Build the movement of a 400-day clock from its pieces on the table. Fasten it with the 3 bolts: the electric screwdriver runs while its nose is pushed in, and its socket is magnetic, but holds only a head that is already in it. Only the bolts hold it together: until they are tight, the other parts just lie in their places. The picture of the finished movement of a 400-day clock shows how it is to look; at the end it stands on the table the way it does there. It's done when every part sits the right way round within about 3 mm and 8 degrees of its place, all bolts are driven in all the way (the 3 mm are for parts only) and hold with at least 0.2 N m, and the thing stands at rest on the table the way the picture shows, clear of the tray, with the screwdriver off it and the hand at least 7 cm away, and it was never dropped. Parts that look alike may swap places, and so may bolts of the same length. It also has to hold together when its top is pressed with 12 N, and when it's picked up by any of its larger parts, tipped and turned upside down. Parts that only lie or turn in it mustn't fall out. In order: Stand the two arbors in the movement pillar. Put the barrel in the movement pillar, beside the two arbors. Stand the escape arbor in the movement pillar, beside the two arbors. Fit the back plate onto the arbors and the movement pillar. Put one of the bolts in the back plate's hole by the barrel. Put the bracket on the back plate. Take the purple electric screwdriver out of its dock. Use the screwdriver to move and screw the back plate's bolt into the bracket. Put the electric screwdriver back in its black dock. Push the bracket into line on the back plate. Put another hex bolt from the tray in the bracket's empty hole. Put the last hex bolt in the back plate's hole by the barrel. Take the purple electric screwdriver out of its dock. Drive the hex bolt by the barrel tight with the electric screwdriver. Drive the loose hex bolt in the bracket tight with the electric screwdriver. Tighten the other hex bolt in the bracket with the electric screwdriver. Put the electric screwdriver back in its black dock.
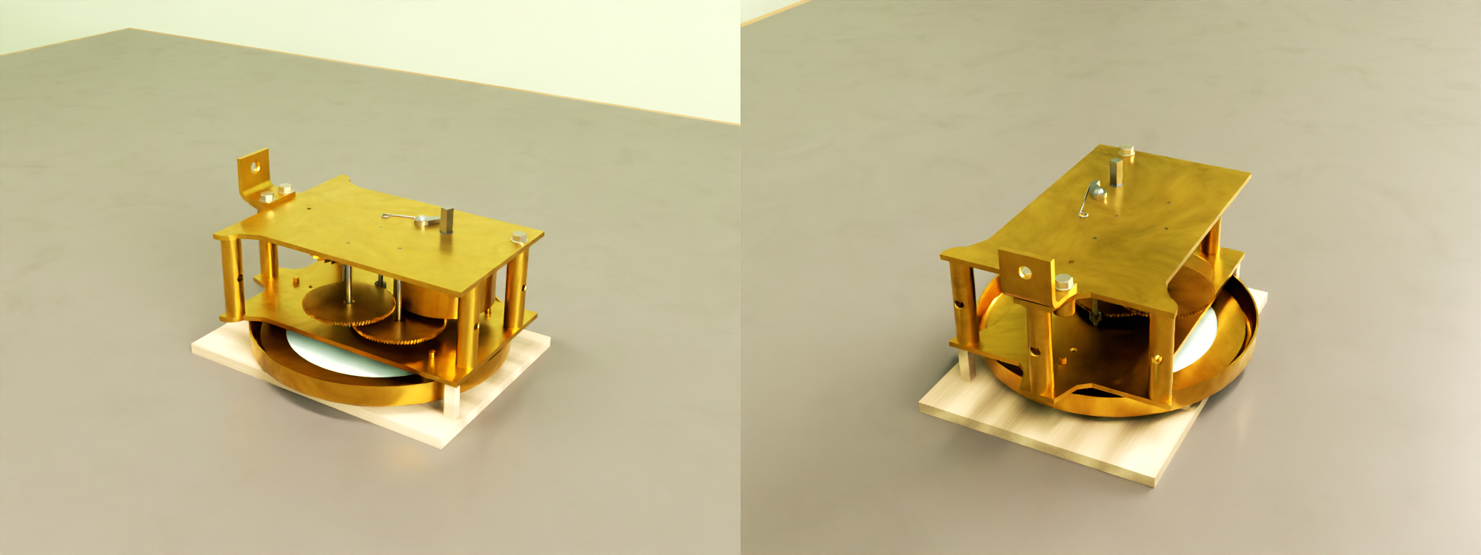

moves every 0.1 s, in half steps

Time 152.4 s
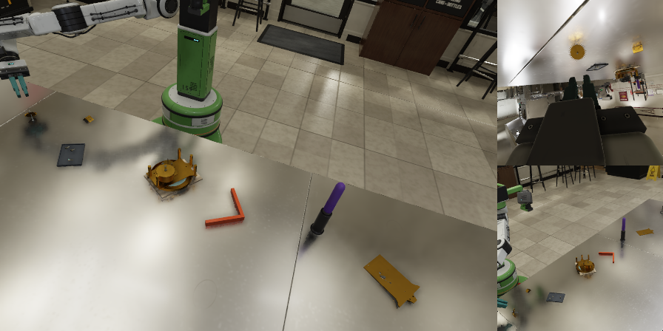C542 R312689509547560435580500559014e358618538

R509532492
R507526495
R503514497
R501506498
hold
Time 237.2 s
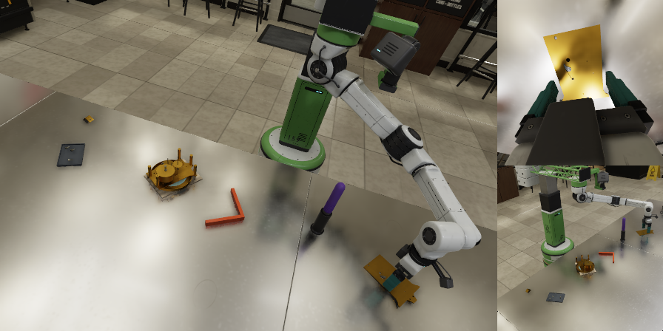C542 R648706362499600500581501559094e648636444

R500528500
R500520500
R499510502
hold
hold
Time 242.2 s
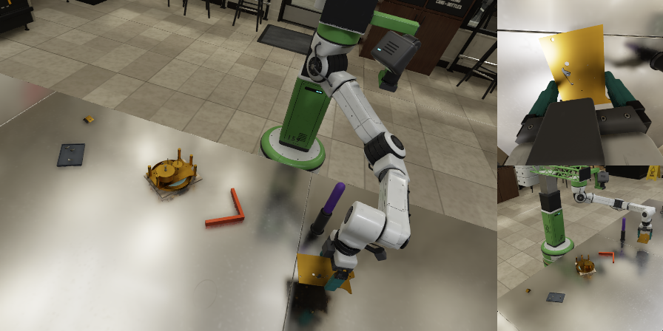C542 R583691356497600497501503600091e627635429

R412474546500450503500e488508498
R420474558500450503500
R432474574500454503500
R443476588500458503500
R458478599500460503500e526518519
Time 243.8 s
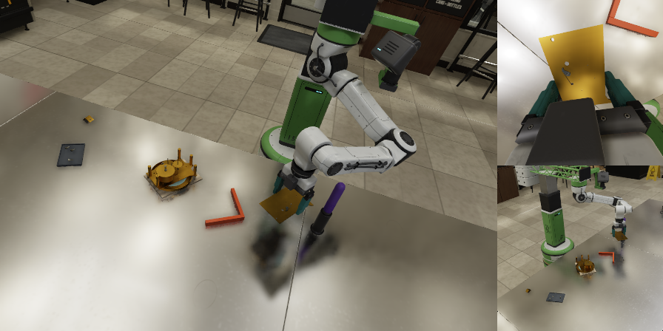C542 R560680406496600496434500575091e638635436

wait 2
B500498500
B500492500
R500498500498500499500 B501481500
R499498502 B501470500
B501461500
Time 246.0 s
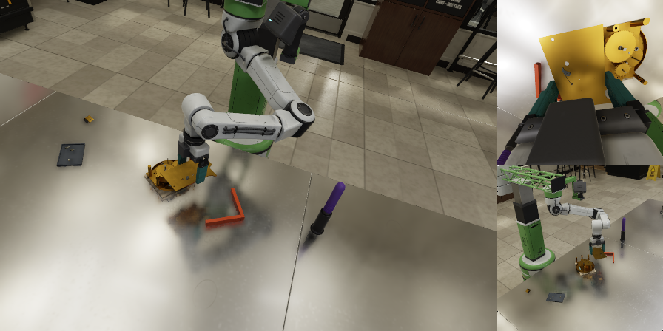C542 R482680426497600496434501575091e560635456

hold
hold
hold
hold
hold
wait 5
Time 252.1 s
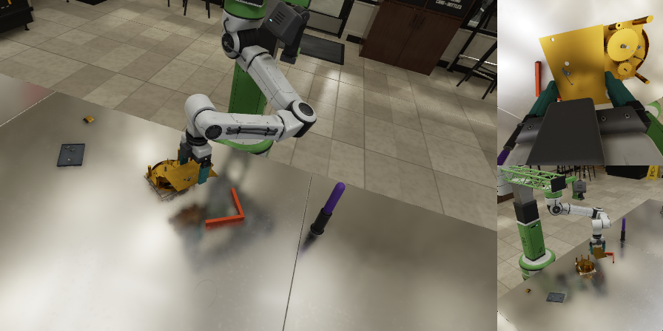C542 R483680426496600495433501574091e561636457

R500508503
hold
R500498500
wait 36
R499496502
R492496509
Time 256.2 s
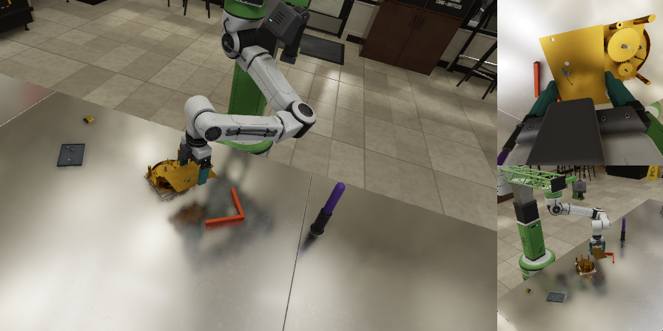C542 R482682427496600495433501574091e561636457

R483498517
R469500531
R458500543
R449500554e467504480
R444502560e463480469
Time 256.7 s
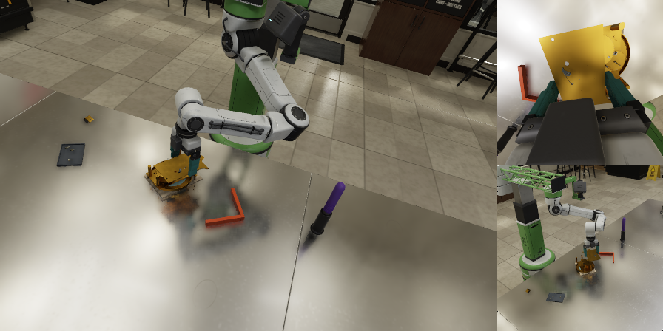C542 R472682437496600495433501574091e556638454

R447502557e463476469
R457502550
R472504534
R484510518
R494508508
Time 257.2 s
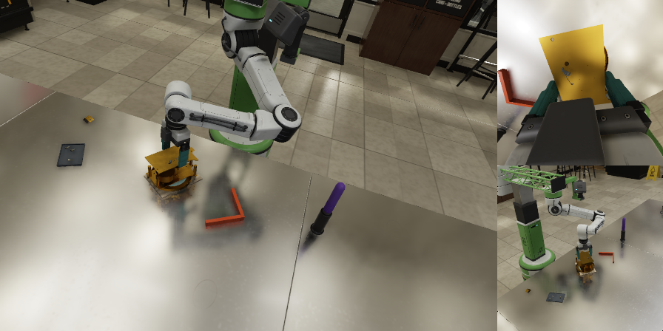C542 R464685446496600495433501574091e548637450

hold
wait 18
R500500500
R500504500
R498508499
R498510499
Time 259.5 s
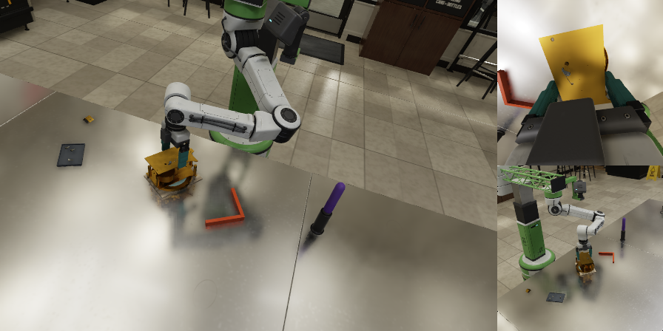C542 R464686447496600495433501574091e548638450

R498508499
R500504500
R502502501
R502502501
R503504500
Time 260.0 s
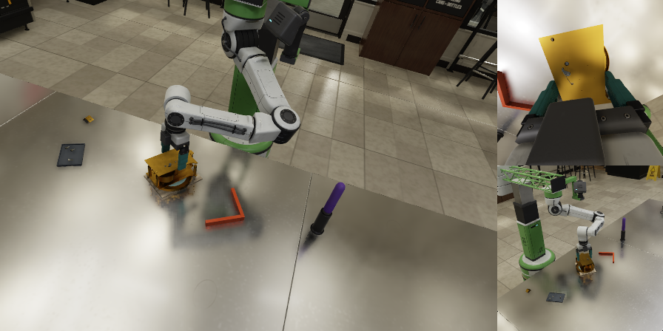C542 R464688446496600495433501574091e548639450

R503506500500500497500
R502506501
R499504502498500496500
R499504502495500496500
hold
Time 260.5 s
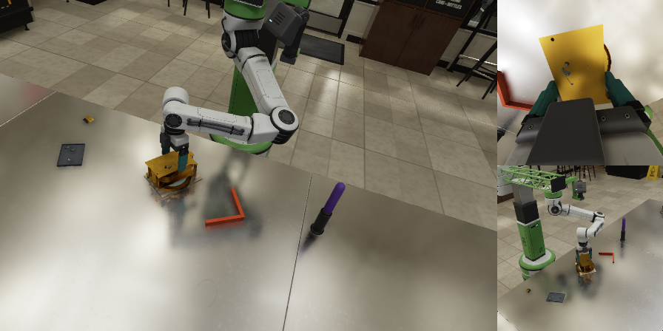C542 R464690447499600494433504574091e547639450

R500500500498500499500
R500498500
hold
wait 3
R500498500500502500500
R502498501
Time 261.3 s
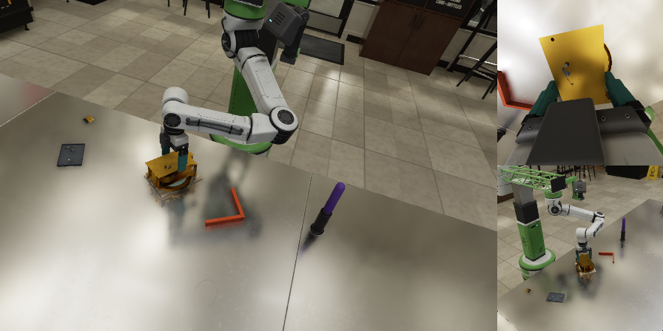C542 R464691447499600494434504575091e546639450

R502498501498504499500
R499498502
hold
R497498503
hold
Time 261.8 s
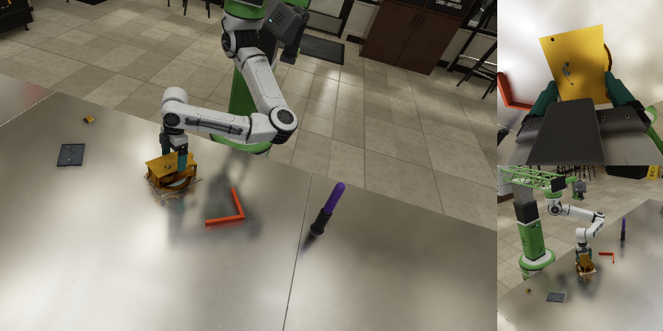C542 R464691447500600493435505576091e546639449

hold
hold
R499500502
hold
R500500500
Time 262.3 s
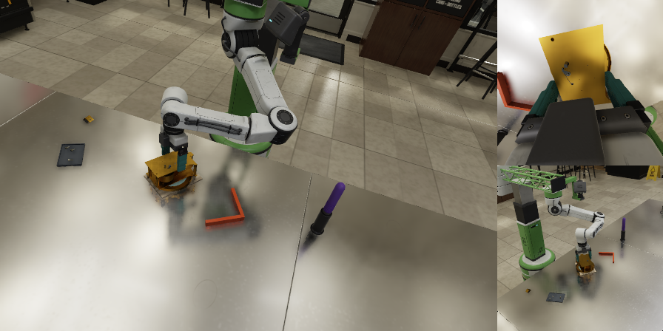C542 R464691447500600493435505576091e546639449

hold
hold
R500502500
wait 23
R501502498502498501500
R503500497503496503500
R505498497502498501500
R504496498498502499500
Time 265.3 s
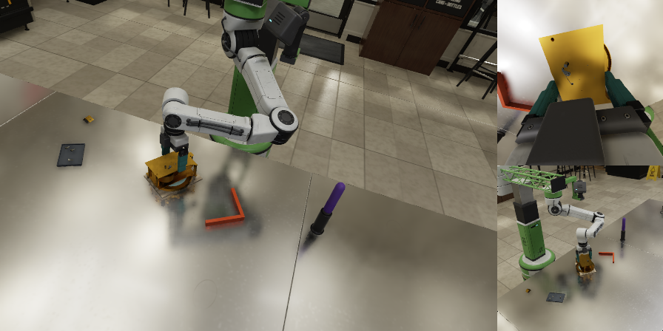C542 R464691447499600494434504575091e547640450

hold
R497496503498502499500
hold
R497498503
R497498500e497492497
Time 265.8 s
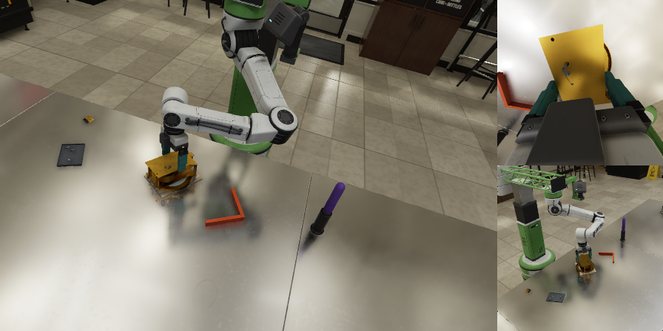C542 R464691447500600493435505576091e546639450

hold
R500500500
hold
R499500502
R497500500
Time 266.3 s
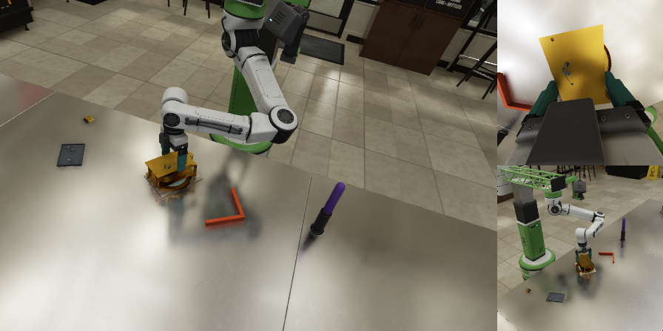C542 R464691447500600493435505576091e546638449

hold
R500502500
hold
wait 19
R503502500
R506502500501498498500
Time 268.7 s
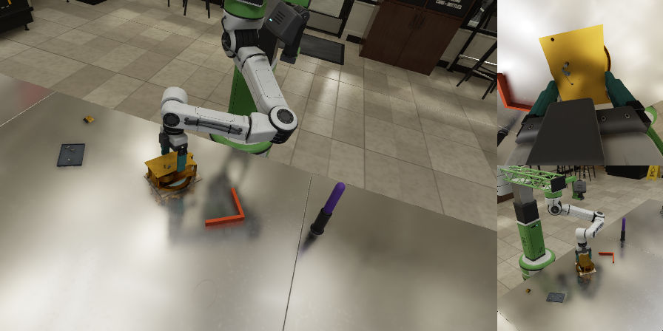C542 R464691447499600493435505576091e546638449

R505502497503496500500
hold
R503502497
R504502498
hold
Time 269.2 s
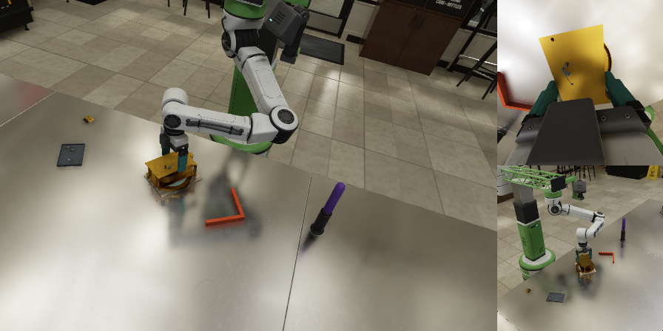C542 R464691447499600494434504575091e547639450

R502500501
hold
R500500503
R499500502
R498502499
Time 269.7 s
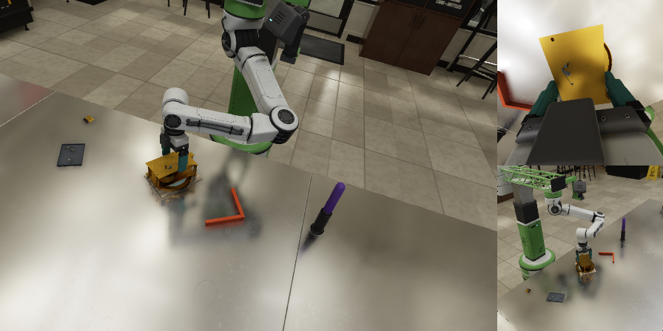C542 R464691447500600494434504575091e547639450

hold
hold
R502502501
hold
hold
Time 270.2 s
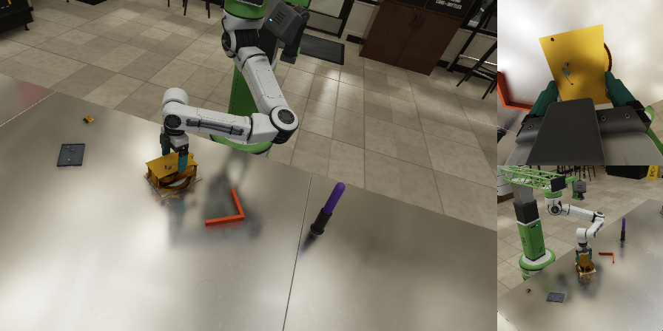C542 R464691447499600494434504575091e547639450

hold
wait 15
R499502502502498504500
R499502502502496507500
R499502502502496504500
hold
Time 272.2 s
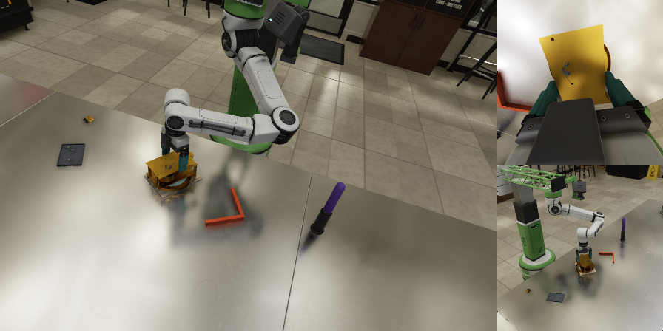C542 R464691447497600496432501573091e548640451

R500500500501500498500
R500500500501500496500
R500500500
hold
R501500498498504499500
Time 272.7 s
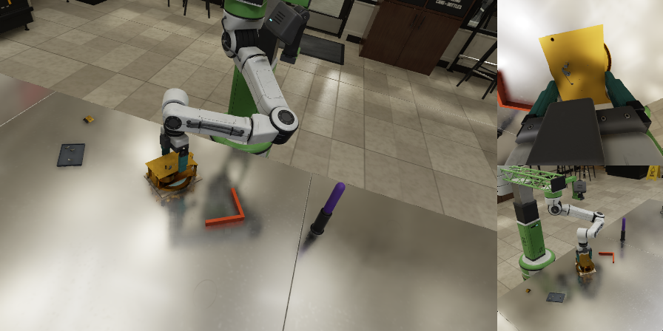C542 R464691447499600496432502574091e547640450

R503500497498506499500
hold
R503500497500502500500
hold
R501500498500500503500
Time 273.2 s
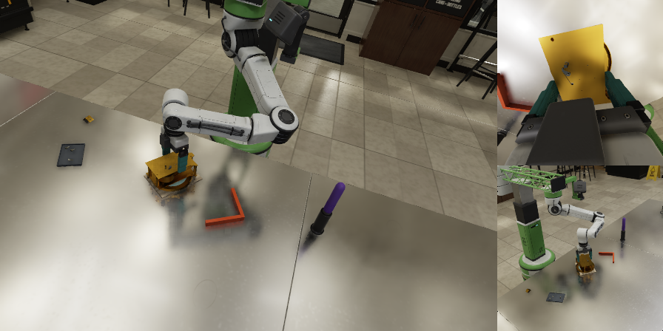C542 R464691447499600496435502576091e547639450

hold
R501500498499500502500
R501502498499500502500
hold
R500502497499498502500
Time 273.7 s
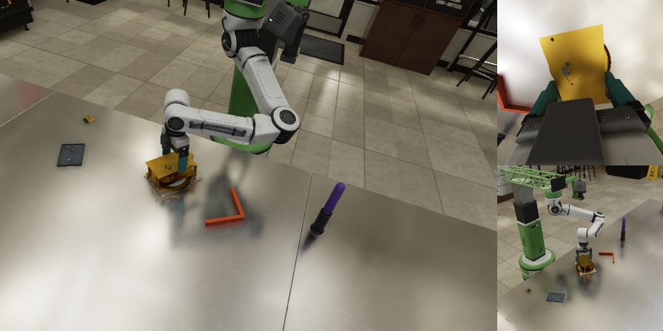C542 R464691447497600496435501576091e548640451

hold
R500504500497496500500
hold
hold
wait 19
R500502500500498500500
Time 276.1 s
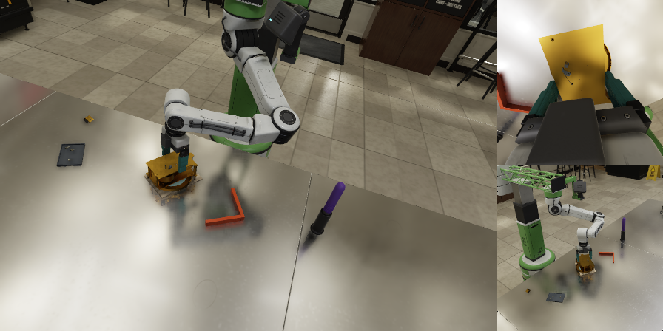C542 R464691447497600495434501575091e548640451

R500502503
hold
R500502500501498498500
R500500500503500497500
R500500500501500496500
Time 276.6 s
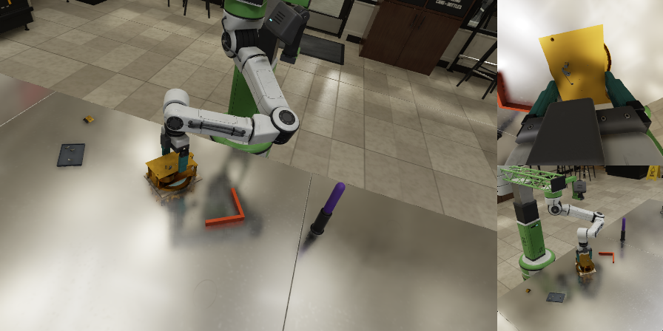C542 R464691447498600497433501574091e547640451

hold
R501498498498500499500
R500498497500502497500
hold
R500498497500502500500
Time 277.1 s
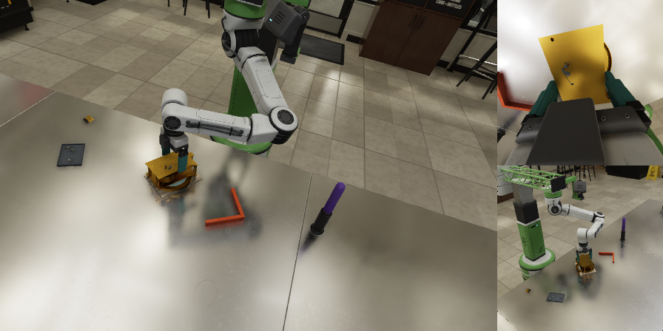C542 R464691447500600496434503575091e546639450

hold
hold
R500500497499500502500
R500500497499500504500
hold
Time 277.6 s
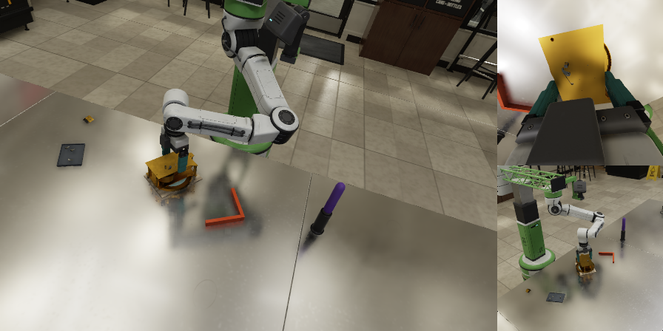C542 R464691447498600497434501575091e547640450

R500502497497500503500
hold
R500502497499498502500
R498502499
hold
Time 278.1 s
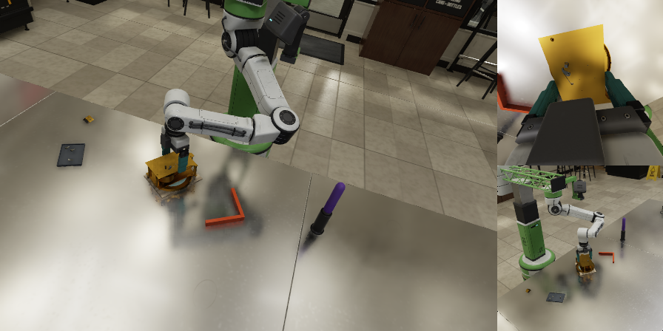C542 R464691447497600496434501575091e548640451

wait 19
R500502500
hold
R502502501
R500502503
R500502503500500497500
R500500503501500496500
R500500503501500496500
